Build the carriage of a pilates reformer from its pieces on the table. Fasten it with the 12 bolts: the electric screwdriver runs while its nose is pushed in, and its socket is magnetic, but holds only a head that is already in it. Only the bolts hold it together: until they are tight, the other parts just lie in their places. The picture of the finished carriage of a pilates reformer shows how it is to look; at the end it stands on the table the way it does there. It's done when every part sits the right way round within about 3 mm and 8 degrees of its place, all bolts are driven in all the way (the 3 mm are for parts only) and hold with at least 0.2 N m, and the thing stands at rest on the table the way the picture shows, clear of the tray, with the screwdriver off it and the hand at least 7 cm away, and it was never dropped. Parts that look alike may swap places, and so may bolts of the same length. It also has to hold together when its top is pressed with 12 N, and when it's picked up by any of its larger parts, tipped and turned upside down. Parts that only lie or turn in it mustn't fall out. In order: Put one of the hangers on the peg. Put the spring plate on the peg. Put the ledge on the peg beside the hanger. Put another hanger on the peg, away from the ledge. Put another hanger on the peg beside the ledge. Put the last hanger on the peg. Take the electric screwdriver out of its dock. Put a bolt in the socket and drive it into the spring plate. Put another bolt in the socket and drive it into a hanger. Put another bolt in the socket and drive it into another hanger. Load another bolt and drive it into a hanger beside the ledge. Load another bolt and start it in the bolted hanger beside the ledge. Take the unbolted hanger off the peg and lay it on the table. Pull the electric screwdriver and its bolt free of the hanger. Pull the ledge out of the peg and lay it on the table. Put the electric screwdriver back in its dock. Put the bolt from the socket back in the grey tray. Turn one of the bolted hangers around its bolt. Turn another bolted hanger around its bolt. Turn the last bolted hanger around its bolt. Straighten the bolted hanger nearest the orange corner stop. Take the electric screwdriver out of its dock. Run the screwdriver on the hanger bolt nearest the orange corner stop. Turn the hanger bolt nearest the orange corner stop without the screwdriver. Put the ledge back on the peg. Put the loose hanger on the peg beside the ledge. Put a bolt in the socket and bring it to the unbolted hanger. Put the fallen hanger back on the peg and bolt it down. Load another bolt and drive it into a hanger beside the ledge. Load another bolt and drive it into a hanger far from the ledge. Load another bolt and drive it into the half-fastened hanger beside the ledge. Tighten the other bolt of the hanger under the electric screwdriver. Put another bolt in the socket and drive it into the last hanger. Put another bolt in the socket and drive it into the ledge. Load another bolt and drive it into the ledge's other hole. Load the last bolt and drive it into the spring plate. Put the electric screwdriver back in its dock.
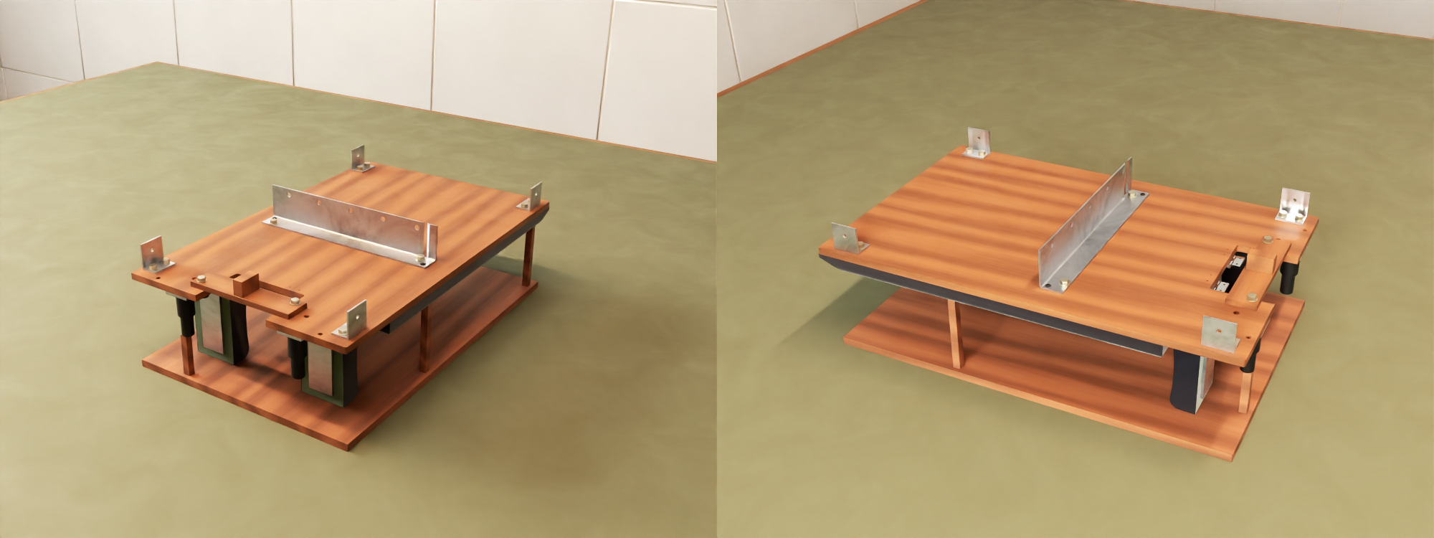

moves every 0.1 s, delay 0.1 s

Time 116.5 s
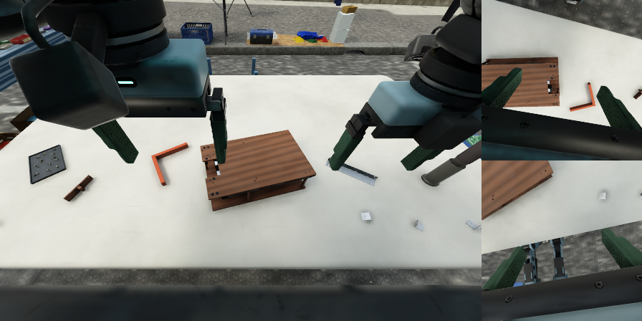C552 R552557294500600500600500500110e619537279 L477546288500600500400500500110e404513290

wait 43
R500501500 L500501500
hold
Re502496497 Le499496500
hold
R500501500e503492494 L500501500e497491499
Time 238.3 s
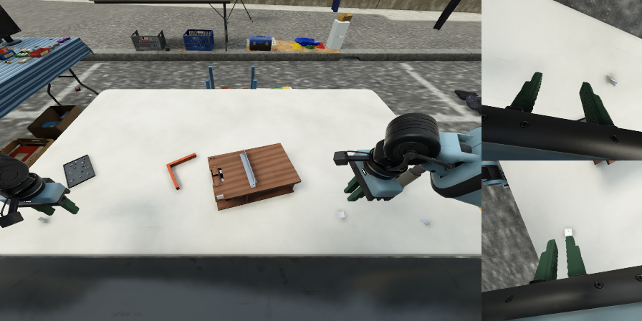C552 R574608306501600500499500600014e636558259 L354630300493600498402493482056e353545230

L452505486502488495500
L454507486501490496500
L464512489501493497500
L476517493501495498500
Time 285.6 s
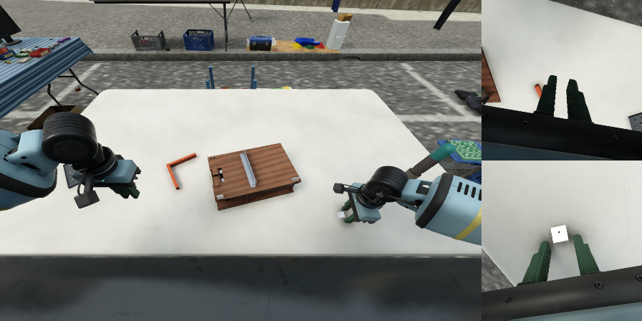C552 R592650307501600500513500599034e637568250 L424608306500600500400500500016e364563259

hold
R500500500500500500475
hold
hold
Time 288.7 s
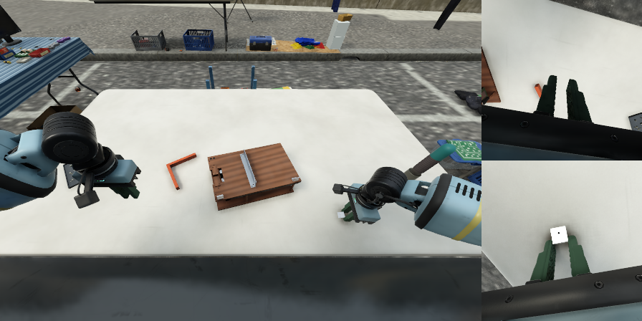C552 R592650307501600500513500599020e637568250 L424608306500600500400500500031e364563259

R499489501e502493502 L509498503501502498500
R495481502499500501500 L517495505503504496500
R489474503497498502500 L525493508504506493500
R475472506494496505500 L533490511507509490500
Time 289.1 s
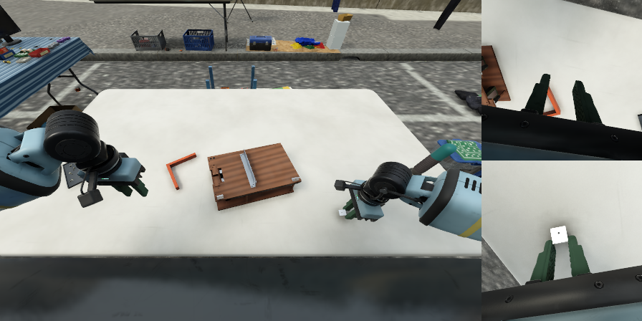C553 R592645305500600499511501599020e640568249 L433609304506600503400506505034e368568257

R462474509492494508500 L539489512509511487500
R454477512490492511500 L542488513512513485500
R452478512489491513500 L544487514514515483500
R452480512488490515500 L544487514516515483500
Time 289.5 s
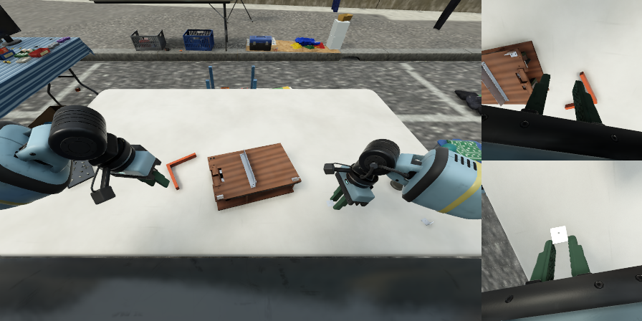C553 R571634310484597481496518598020e633572261 L453603310532593518408526529034e372571260

R453480512488490516500 L543486513517515484500
R452480512489490517500 L542486513518514484500e506510502
R453480511489490518500 L543485513519514485500
R454480511489490519500 L543485512520512486500
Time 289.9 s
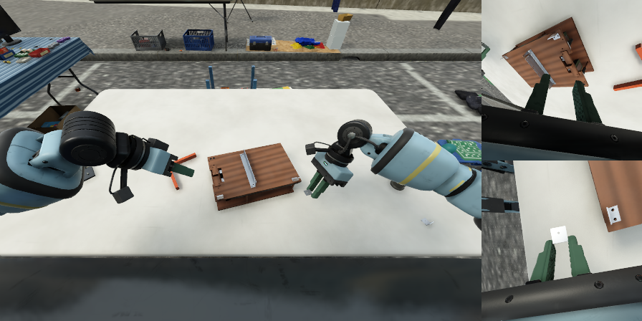C553 R553626314467587463478530593020e620576274 L469598315553579531421533552034e375576262

R454479512490491519500 L544486512520511487500
R453478512491491519500 L544488513518509488500
R453478512491492520500 L542492514516507490500
R452479512491493520500 L535500513511505493500
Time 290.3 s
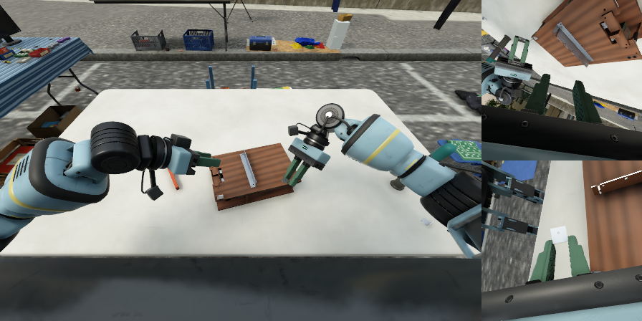C553 R531616320449565444454534582020e604580285 L489593322571557541436528572034e383585267

R452479512492494519500 L527506511506502497500
R453478512494495517500 L516507508
R455478513495496515500 L508505504500500499500
R461482511496497512500 L503503502
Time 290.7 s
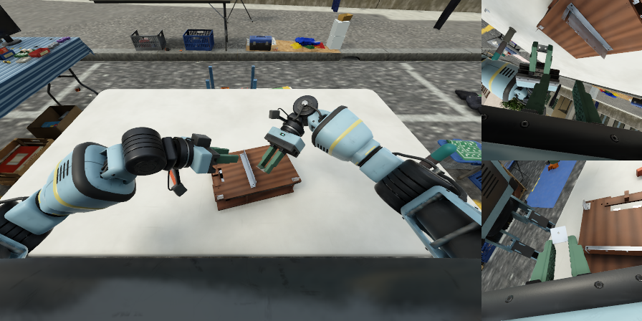C553 R513607324441547435441530575020e584580293 L495595325573554542437526573034e390589270

R468486509497499509500 L502502501500500500500
R479491506498500506500
R488495503499500503500
R495498502
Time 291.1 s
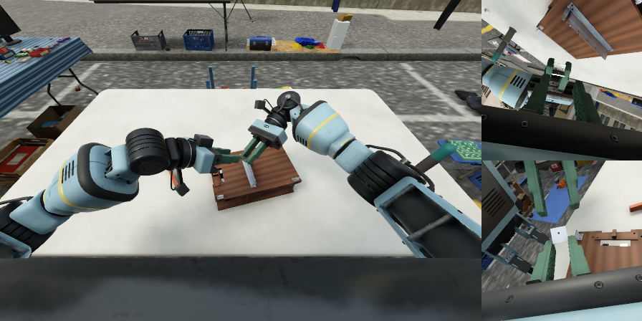C553 R503603327437539432437526573020e574579296 L496595325573555542438526573034e390590270

R498499501500500500500 L500500500
hold
R500500500
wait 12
L502501500
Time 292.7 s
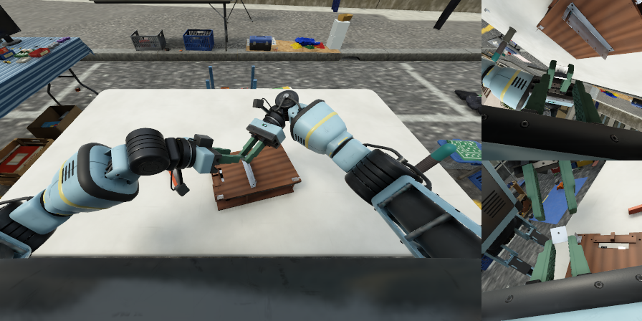C553 R502603327437539432437526573020e573578296 L496595325573554542437526573034e390590270

L504503501499501500500
L506505502498501500500
L507505503498501500500
L508506504
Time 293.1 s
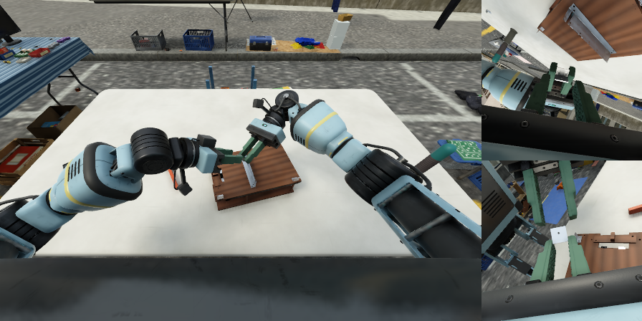C553 R502603327437539432437526573020e573578296 L499597326573555540439528574034e392590271

L507505504
L505504503
hold
L501501500
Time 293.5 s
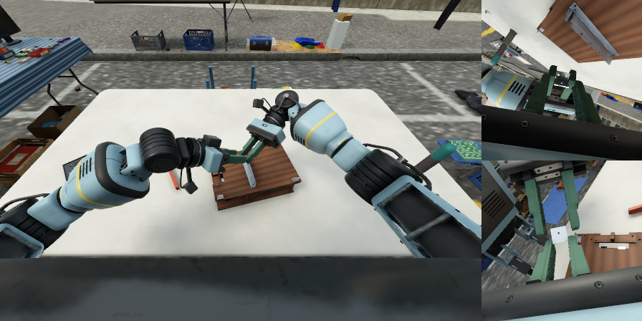C553 R502603327437539432437526573020e573578296 L501599327573555540439528574034e395591272

L500500500500500500475
hold
hold
hold
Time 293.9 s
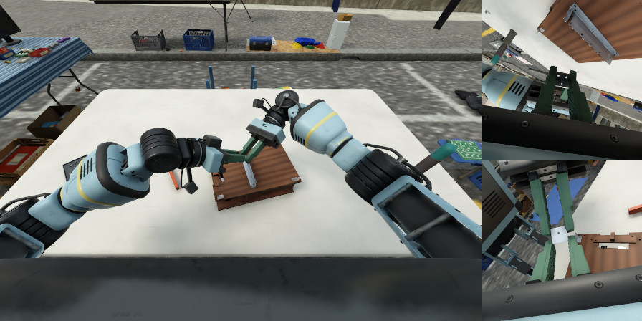C553 R502603327437539432437526573020e573578296 L501599327573556540439528574019e395591272

hold
hold
hold
hold
hold
hold
R500500500500500500514
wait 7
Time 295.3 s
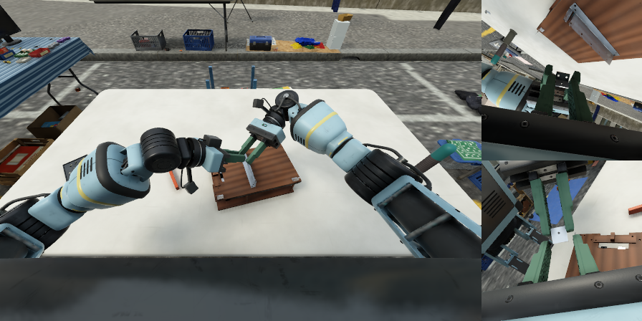C553 R502603327437539432437526573034e573578296 L501599327573556540439528574019e395591272

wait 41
R501500501
R503498503 L497498498
R507496506 L492496498499500501500
R513493512 L485499503496498502500
R521491515501500499500 L479504511491495504500
